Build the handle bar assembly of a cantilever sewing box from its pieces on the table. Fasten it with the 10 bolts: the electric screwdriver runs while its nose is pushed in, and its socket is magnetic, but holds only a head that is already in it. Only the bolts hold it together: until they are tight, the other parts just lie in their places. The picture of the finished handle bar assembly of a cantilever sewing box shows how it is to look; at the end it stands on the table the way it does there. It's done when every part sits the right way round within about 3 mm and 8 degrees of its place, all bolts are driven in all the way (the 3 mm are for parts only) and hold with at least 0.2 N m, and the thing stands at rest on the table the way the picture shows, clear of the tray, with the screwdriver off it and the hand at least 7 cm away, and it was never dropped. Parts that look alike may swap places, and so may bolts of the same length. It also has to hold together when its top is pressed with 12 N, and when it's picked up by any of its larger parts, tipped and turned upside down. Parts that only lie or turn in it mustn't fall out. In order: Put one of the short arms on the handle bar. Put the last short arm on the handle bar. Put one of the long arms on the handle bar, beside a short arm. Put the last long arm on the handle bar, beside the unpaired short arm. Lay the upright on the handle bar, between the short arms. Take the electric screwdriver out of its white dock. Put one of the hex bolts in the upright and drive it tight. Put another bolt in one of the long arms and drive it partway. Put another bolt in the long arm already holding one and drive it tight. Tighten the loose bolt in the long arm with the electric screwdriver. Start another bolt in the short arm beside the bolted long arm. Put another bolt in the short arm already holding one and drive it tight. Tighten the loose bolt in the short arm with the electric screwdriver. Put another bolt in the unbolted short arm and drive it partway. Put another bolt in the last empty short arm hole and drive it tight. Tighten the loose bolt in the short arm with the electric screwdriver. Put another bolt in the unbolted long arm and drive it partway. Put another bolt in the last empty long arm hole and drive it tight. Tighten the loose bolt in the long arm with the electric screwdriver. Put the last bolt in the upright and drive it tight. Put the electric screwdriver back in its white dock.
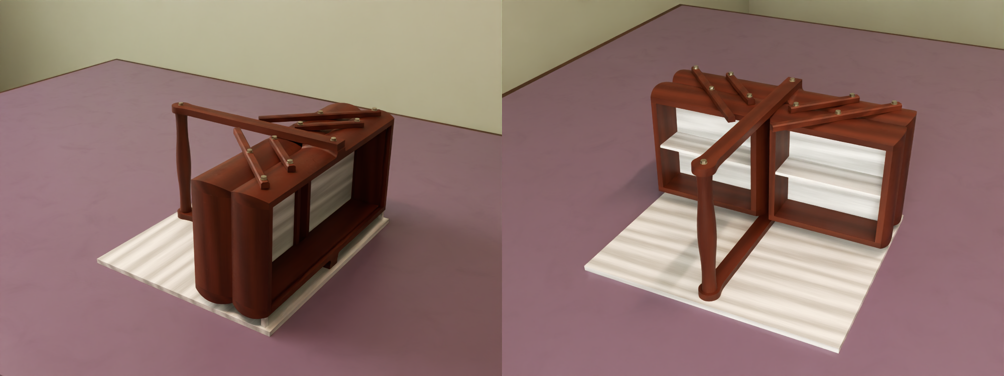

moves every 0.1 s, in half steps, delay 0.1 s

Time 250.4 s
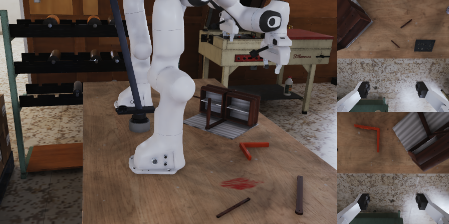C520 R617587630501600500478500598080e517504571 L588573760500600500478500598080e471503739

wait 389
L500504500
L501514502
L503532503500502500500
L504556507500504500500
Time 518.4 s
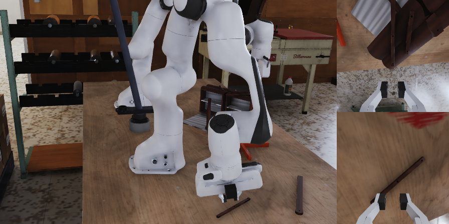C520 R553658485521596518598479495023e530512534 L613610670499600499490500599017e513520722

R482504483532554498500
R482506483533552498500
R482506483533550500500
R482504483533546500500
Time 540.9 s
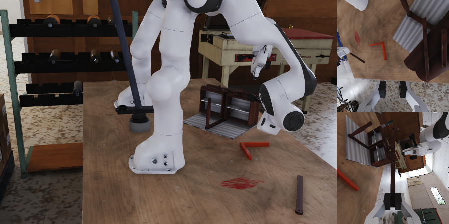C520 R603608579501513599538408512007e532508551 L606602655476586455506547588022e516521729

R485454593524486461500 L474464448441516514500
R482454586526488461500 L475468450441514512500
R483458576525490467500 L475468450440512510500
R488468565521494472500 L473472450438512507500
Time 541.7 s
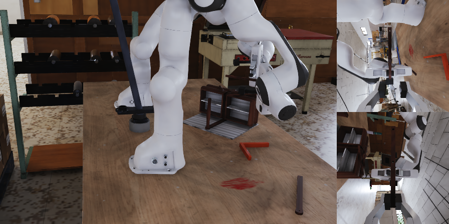C520 R597593610486486598493401485007e531507558 L594590631455522414509598520023e526529737

R500500500 L477508451
L482506465
L490504483
L496502493
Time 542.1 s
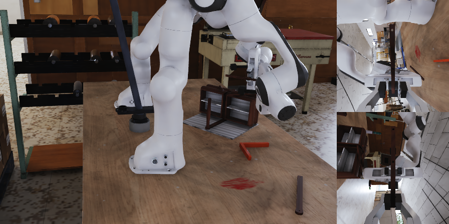C520 R597593610486486598493402484007e531507559 L590591622454518413508598515023e528532734

hold
hold
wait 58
L497500497
L494502490500498502500
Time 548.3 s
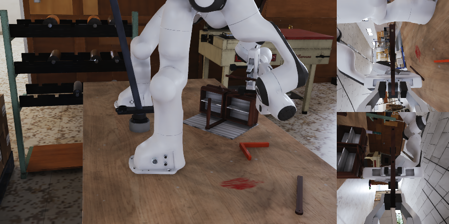C520 R597593610486486598493401484007e531507558 L589592621454518413508598516023e528532734

L492502483
L489504479
L490504481
L492504483
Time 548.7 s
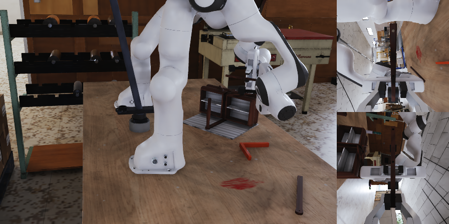C520 R597593610486486598493401484007e531507558 L587592618455517412507599515023e528532733

L497504489
hold
hold
hold
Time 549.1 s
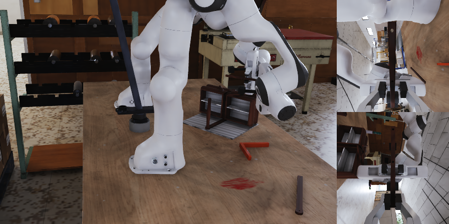C520 R597593610486486598493401484007e531507558 L586593616455517412507599515023e528532732

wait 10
L498500500500500500477
hold
hold
hold
hold
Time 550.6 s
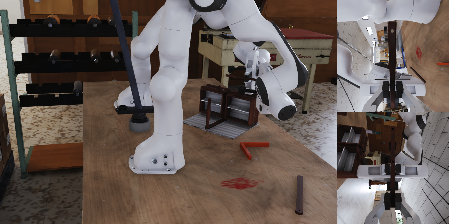C520 R597593610486486598493401484007e531507558 L586593616455517412507599515008e528532732

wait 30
R500500500500500498518
hold
hold
hold
hold
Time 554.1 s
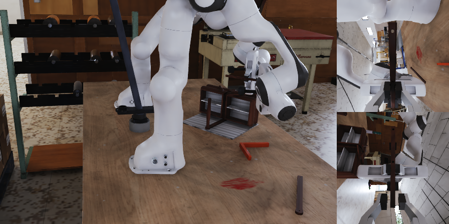C520 R597593610486485598492402484025e532507558 L586593616455517412507599515007e528532732

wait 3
R501500496
R501502486
R506506467
R510510443498500501500
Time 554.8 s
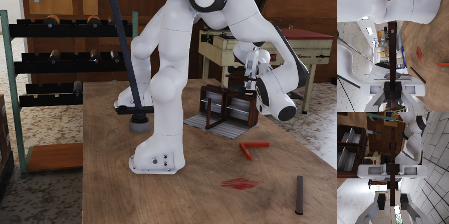C520 R597593609486486598492402484025e532507558 L586593616455517412507599515007e528532732

R516520421492500500500 L499500504502500499500
R519532408479500501500 L497504512504500493500
R521544402465498501535 L491510527508502484500
R520552404450498502500 L482516545515506473500
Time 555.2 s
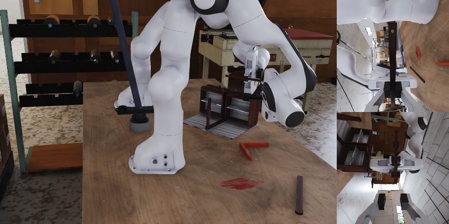C520 R600597594486492599492401491025e535509554 L586593617455519413510598517007e527531732

R520558406440500501500 L478520564522508462500
R522558404436502500500 L474526580527512451500
R524558403434504500500 L472528588530518448500
R524556405435504498500 L471530590534522449500
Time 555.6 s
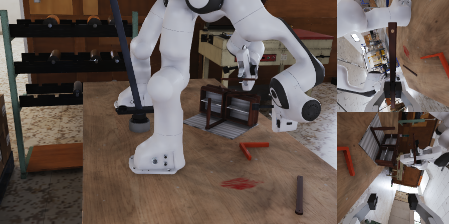C520 R604609573486531594494405530059e532508552 L582598630459542419536589528007e516521733

R523558407435504498500 L471530590536524449500
R524560405435506498500 L471530592537528452500
R525562401435506498500 L470528594538530454500
R523560401435508498500 L470528595538532456500
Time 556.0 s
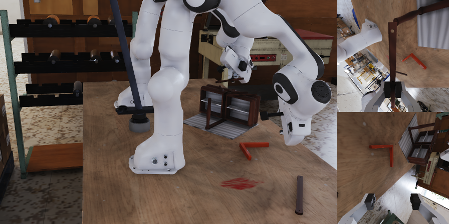C520 R609621552490570571495428570060e531507552 L576604649469573439570561537007e500510731

R523558403435508496500 L469528597539534458500
R523556403434508494500 L469526597541536461500
R523556403436508492500 L468526595544536466500
R524554403442508492500 L466526595545536468500
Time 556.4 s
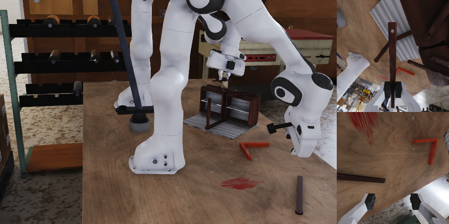C520 R613632534494592539499461592060e534509552 L570609667482591463590531531007e482505728

R523558415454508493500 L468530587539532475500
R518562438472504495500e555532479 L474536572529524483500
R511558466486502497500 L481540551519514490500
R504544484 L492540525509508496500
